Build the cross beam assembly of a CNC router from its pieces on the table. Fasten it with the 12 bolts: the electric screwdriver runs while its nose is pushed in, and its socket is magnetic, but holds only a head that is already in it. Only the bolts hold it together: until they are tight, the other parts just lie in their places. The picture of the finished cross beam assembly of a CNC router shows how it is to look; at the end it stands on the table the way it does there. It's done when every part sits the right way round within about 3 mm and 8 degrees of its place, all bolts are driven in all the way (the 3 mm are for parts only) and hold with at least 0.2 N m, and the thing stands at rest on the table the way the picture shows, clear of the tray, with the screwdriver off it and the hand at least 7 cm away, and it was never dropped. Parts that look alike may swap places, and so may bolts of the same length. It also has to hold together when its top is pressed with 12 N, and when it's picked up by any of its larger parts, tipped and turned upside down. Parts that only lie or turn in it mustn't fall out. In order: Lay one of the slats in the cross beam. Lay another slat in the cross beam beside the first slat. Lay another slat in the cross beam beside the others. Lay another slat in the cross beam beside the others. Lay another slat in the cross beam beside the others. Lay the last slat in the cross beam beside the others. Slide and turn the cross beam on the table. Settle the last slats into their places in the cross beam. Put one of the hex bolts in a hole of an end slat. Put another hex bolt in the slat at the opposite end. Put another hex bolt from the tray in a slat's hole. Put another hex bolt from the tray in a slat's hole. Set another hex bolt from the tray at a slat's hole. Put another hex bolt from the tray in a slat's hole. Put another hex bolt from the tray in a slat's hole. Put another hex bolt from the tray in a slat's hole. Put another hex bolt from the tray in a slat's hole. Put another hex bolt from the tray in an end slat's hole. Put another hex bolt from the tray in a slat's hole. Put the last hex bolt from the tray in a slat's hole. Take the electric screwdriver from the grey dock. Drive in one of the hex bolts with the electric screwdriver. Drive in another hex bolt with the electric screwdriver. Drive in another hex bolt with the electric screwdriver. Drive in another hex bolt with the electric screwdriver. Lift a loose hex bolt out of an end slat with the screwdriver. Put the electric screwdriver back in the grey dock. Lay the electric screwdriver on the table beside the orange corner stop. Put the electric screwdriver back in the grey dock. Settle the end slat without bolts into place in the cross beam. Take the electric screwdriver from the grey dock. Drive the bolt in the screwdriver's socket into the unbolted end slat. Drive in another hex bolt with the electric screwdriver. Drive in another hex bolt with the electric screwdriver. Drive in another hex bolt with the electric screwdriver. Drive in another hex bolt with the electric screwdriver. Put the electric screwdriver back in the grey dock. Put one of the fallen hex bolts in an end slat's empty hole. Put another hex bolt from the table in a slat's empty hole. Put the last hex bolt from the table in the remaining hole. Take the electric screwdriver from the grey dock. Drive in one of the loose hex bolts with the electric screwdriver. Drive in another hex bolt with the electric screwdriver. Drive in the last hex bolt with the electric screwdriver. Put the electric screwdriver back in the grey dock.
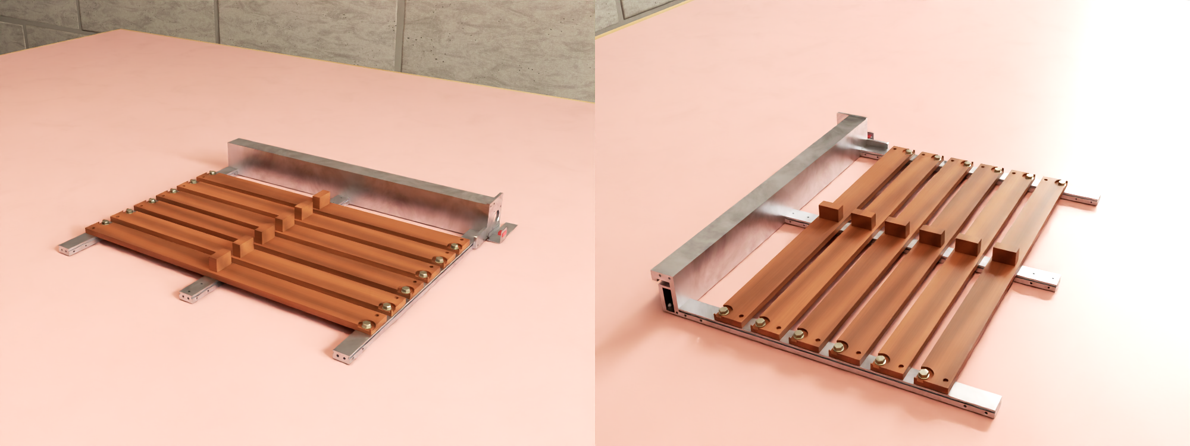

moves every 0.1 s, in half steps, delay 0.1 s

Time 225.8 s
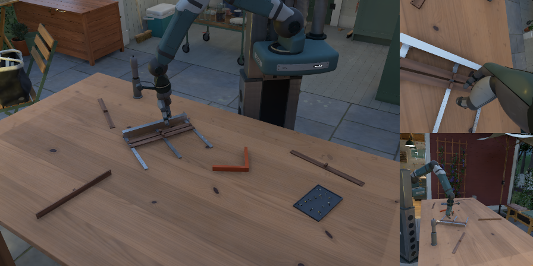C534 R465698573515581443510556582014t515526624i516567625m506543574e511569591

R498498496510534485500
R500498496511532487500
R500498496514532488500
R500500496514532488500
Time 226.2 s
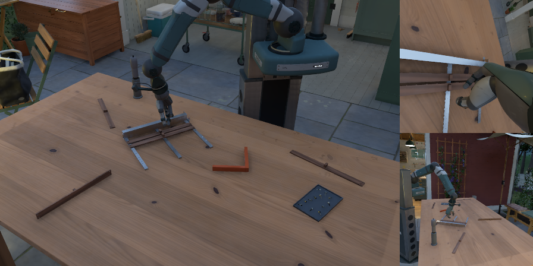C534 R465698572510584447533548582014t515526624i516567625m506543574e510571589

R500500496516532487500
R499498494516530487500
R497498495518530488500
R497498495518530488500
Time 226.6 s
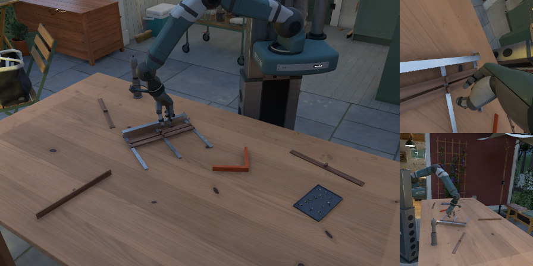C534 R464698571506589456556534576014t515526624i516567625m506543574e509576587

R497498495519530490500
R498500492521530489500
R498500492522528490500
R498500492522528490500
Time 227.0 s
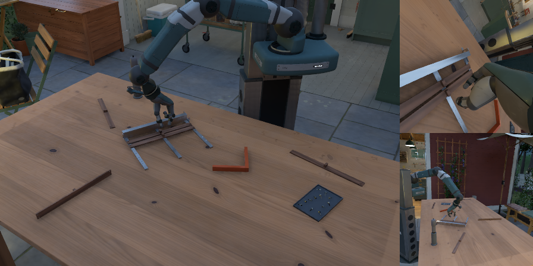C534 R464698570505595469574517565014t515526624i516567625m506543574e507583584

R498500492524526489500
R494500489522522490500
R490500485516516496500
R491500487510508497500
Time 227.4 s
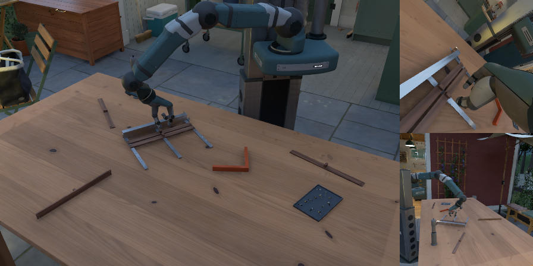C534 R463697569507598484586502552014t515526624i516567625m506543574e505592581

hold
R498500501500500500500
hold
R500500500
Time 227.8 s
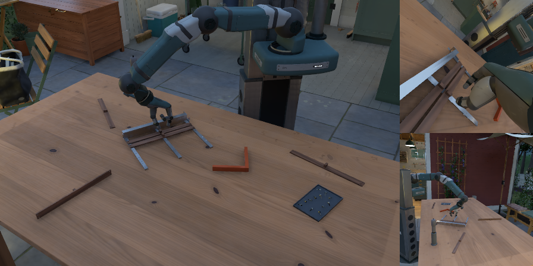C534 R462697568508599487587500550014t515526624i516567625m506543574e505596580

hold
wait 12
R497508504t501503499i500497499
R492524511500502500500t501507499i501494499m500500498
R491536514500504500500t501508498i501493498m500500497
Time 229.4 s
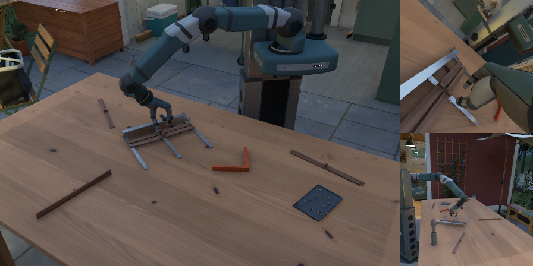C534 R462698568508599487587500550013t515527624i516567625m506543574e505596580

R492540511m500500497
R495538507t500504499i500497499m500500497
R499532503m500500497
R500520500m500500497
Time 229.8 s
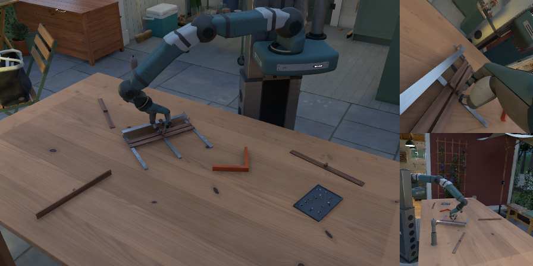C534 R460706570508599486588500548002t516534622i517560623m506543570e504605582

R500508500t499493502i499505502m500500502
Rt499493502
Ri499505502
Rt500504501i500498501m500501504
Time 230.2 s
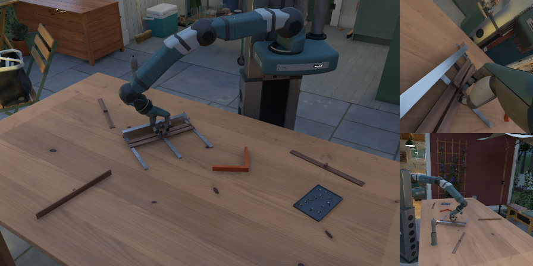C534 R460709570507599486588500548007t515531624i516562625m506543570e504607582

hold
Rt500506500i500495500
Rt500506500i500494500m500500501
Rt500506500i500494500
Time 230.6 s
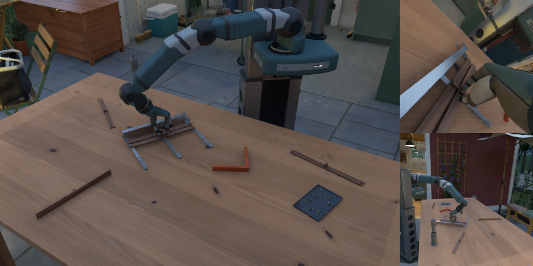C534 R460709570508599486588500548003t515534625i516561626m506544574e504607582

Rt500505500i501493500
Rt500500499i501492499
Rt500505498i501494498
Rt501510497i502491497m500500497
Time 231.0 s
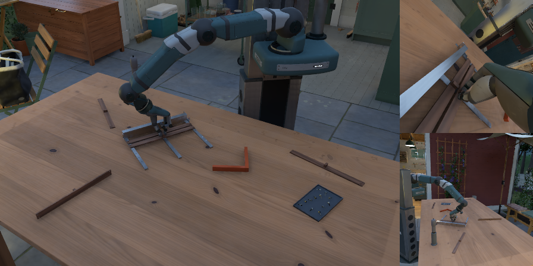C534 R460708570508599486588500548000t515537625i516557627m506544574e504607582

Rt501512496i502491496
Rt501511497m500500497
Rm500500497
R500502500m500500497
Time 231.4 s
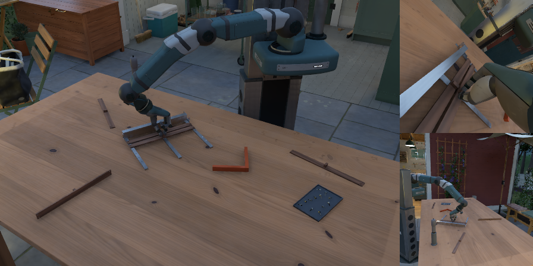C534 R460709570508599486588500548000t515538625i516556626m506544571e504607582

R500498500m500500497
R501494502t500506498m500500497
R501490502m500500497
R500484500i501493498m500500497
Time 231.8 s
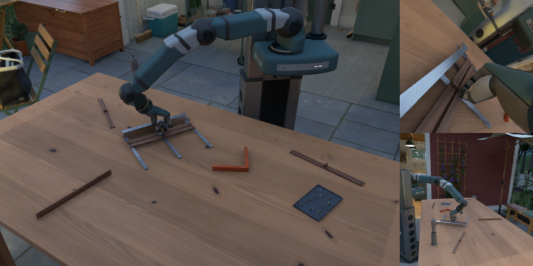C534 R460708570507599486588500548000t516541624i517553625m506544568e504607582

R502476499m500500497
R502466499
R500460500500500500500t501506498m500501498
R500460500
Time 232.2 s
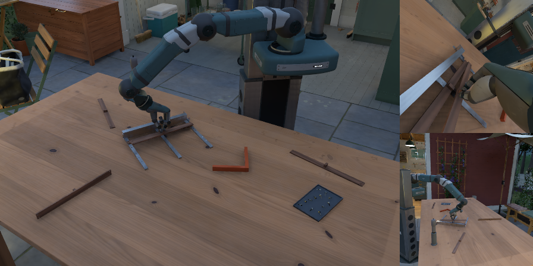C534 R460703570507599486588500548000t515541624i517553625m506544564e504601582

R500464500t502506498
R500472500
R500482500
hold
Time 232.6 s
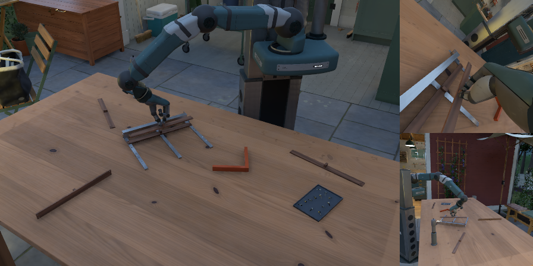C534 R460696570507599486588500548000t515541624i517553625m506545563e505595582

R500498500
hold
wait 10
R500498500
R501490502496498502500
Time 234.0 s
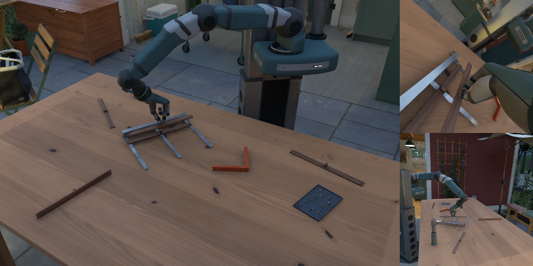C534 R460695570507599486588500548000t515541624i517553625m506545563e505594582

R501480502493494504500
R501478502488488504500
R502480504485484506500
R501480506481480508500t502506498
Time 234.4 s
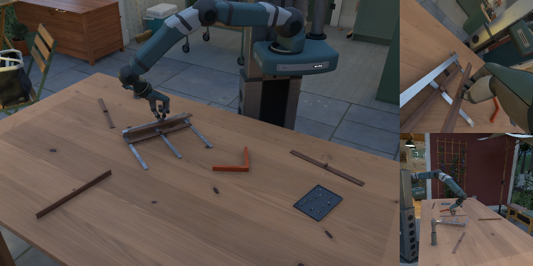C534 R460691570506598482585505552000t515541624i517553625m506545563e506589583

R501478506480476509500
R502478504481476508500
R502478504481476508500
R502480504482476509500
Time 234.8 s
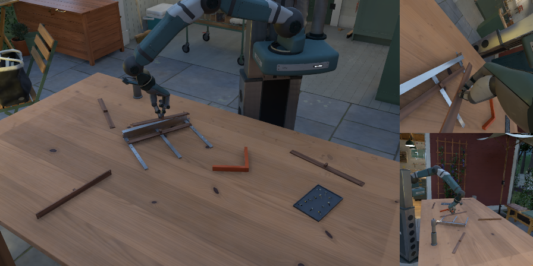C534 R460687571504595468575518564000t516541624i517553625m506545563e508578586

R502480504483474511500
R501480502483474511500
R499480503485474510500
R499480503485474510500
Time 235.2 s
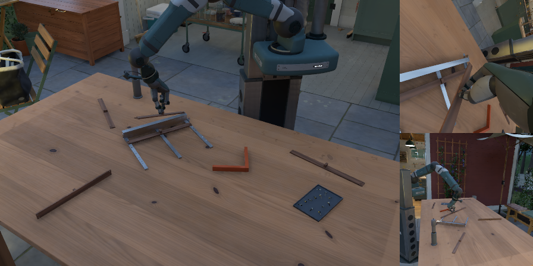C534 R460682571505590456557534575000t516541624i517553625m506545563e512567589

R499482503485474510500
R499484503488474511500
R498486501488472511500
R498488501488472511500
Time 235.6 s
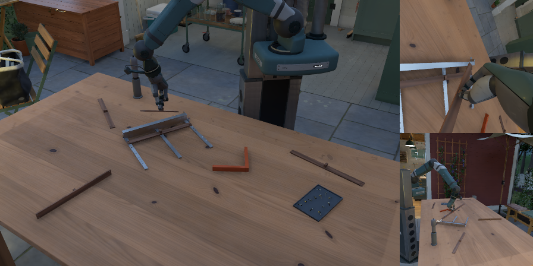C534 R460678572507586449540545580000t516541624i517553625m506545563e515563590

R498490501491472512500
R498490501491472512500
R498492501491472512500
R498494501491470514500
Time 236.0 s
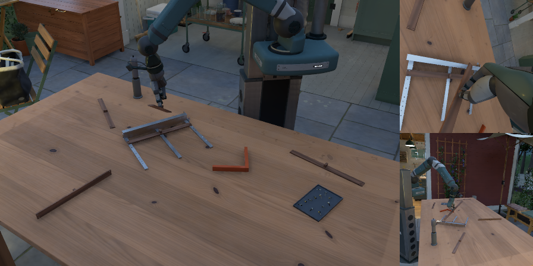C534 R460676572512582444518554582000t516541624i517553625m506545563e517558592

R500496500491470514500
R499496498493470513500
R497498499493470513500
R497502499496470514500
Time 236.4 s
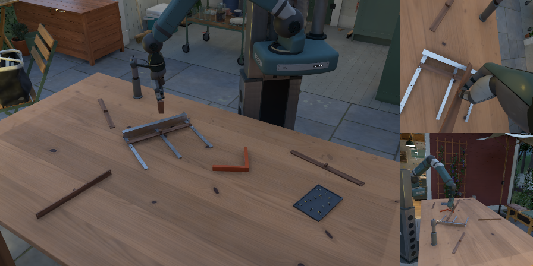C534 R460675572517580442494559580000t516541624i517553625m506545563e520555593

R497502499496472514500
R499504498496470514500
R501506497497470515500
R501508497499470514500
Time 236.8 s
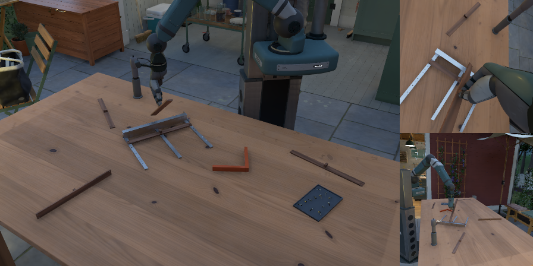C534 R460675572522580444470560574000t516541624i517553625m506545563e521553593

R498508496499470514500
R496510497500470513500
R498512496501468515500
R500512496501468515500
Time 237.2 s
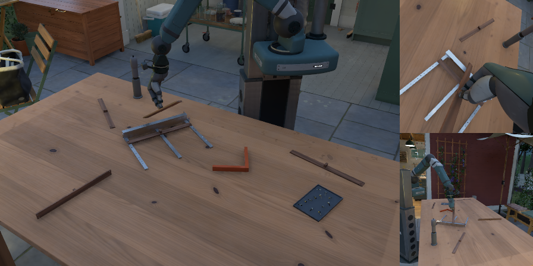C534 R459677571526582449447556564000t516541624i517553625m506545563e522552594

R500514496501470515500
R500516496503470514500
R500518496504468516500
R502518495504468516500
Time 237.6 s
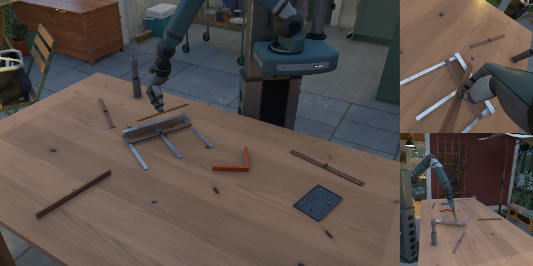C534 R459681570528586457428548550000t516541624i517553625m506545563e521553593

R502516495506470515500
R502514495506470515500
R502514495507470517500
R502514495507470517500
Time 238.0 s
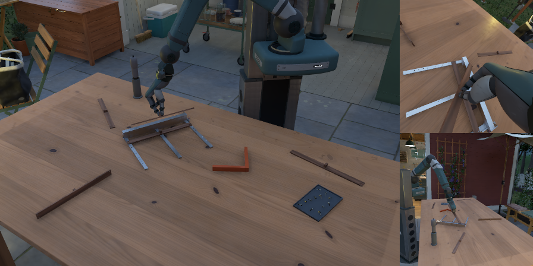C534 R460685570527591467413537532000t516541624i517553625m506545563e521554592

R503514494509470516500
R503516494509470518500
R503518494509470518500
R505520493511470517500
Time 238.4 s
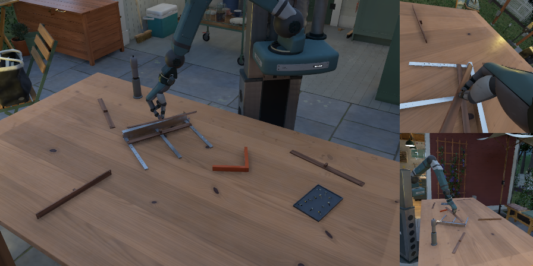C534 R460688569521595478404524512000t516541624i517553625m506545563e520555591

R503520494511470517500
R505520493511470517500
R507520492512472518500
R507520492512472518500
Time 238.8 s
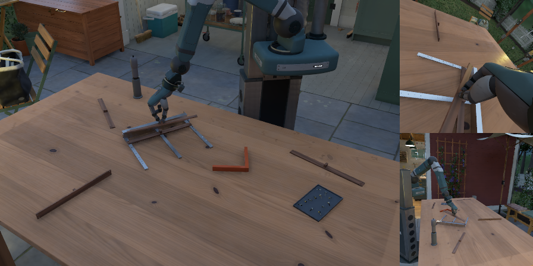C534 R460693568513599490401512491000t516541624i517553625m506545563e518558589

R507520492512472518500
R508522493512474518500t502506498
R506520494511476517500
R504516495509482513500
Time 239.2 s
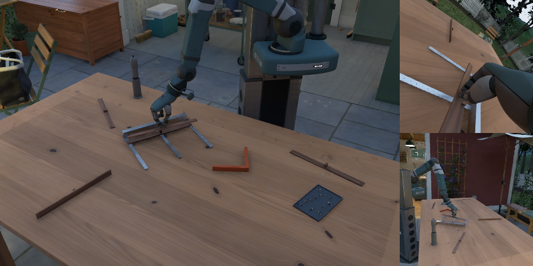C534 R461697567499600501404500471000t516541624i517553625m506545563e516562587

R504510495507488508500
R503504496
R501502497501498502500
hold
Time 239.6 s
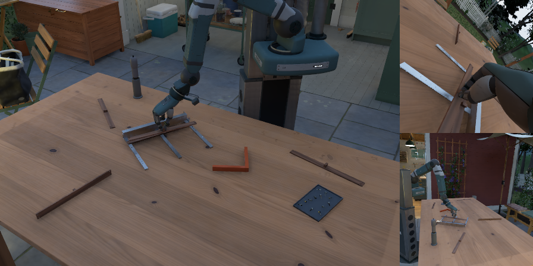C534 R462700567492600506408495461000t516541624i517553625m506545563e515564586

R500500500
hold
hold
hold
hold
hold
Rt501506498
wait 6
R501502502502498499500
R499512507508490502500
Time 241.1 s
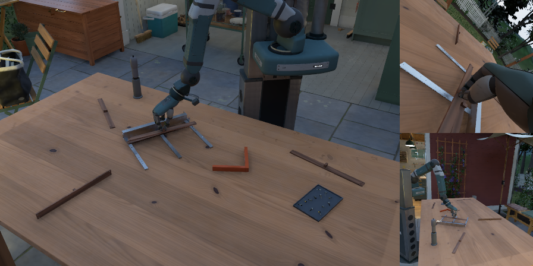C534 R461700567492600506408495461000t516541624i517553625m506545563e515564586

R498522513514484504500
R497526511511488503500
R498524508
R500514504
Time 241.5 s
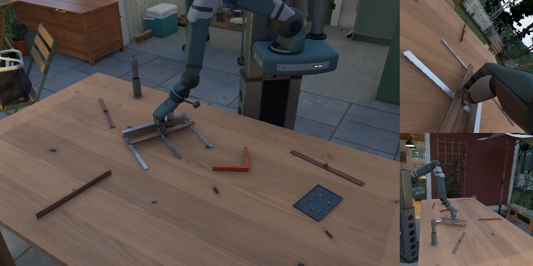C534 R461704569490599512412497453000t516541624i517553625m506545563e513567586

R501504502
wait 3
R500500500
hold
hold
Rt500506498
hold
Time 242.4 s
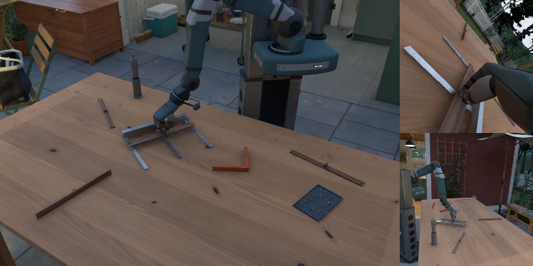C534 R461706569489599513412496453000t516541624i517553625m506545563e512569586

hold
Rt501506498
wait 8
R501504502
R499508503
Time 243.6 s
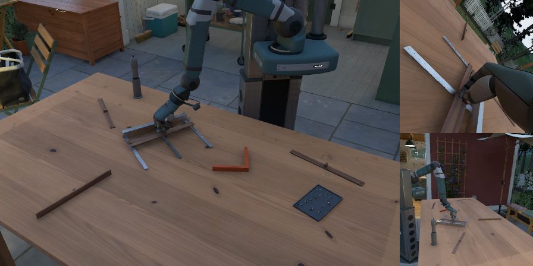C534 R461706569489599513412496453000t516541624i517553625m506545563e512569586

R499508503500500500500
R499506503
R500506500
R500504500
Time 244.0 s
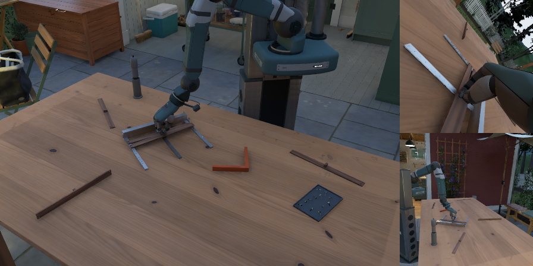C534 R461707570489599513412497453000t516541624i517553625m506545563e511570586

hold
hold
hold
R502502499499502498500
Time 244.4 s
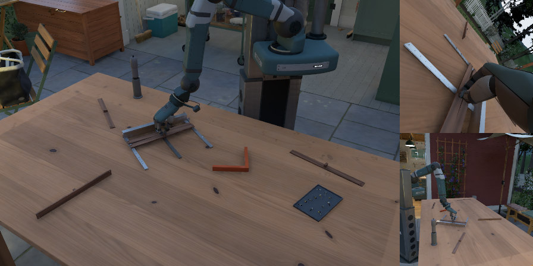C534 R461708570489599513412496453000t516541624i517553625m506545563e511571586

R502502499498502501500
R503504501499500503500
R501504502499500503500
R501506502499500503500
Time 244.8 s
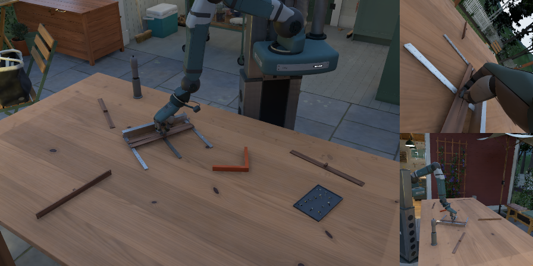C534 R461708570489599512411495454000t516541624i517553625m506545563e511571586

hold
Ri501493497
hold
hold
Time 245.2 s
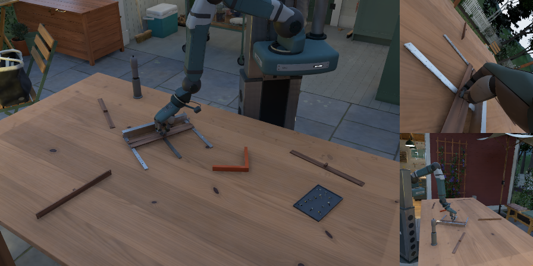C534 R461708570487598512411494454000t516541624i517553625m506545563e511572586

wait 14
Rt502506498
hold
hold
hold
hold
hold
R500502500
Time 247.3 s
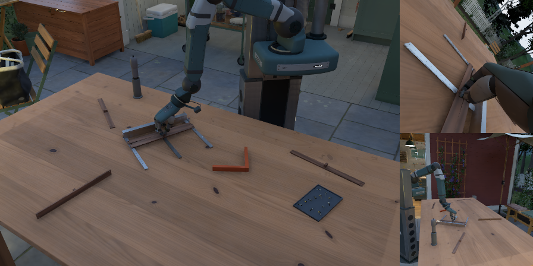C534 R461708570487598512411494454000t516542624i517553625m506545563e511572586

R500500500
R501494502
R500490500t501506498
R500488500
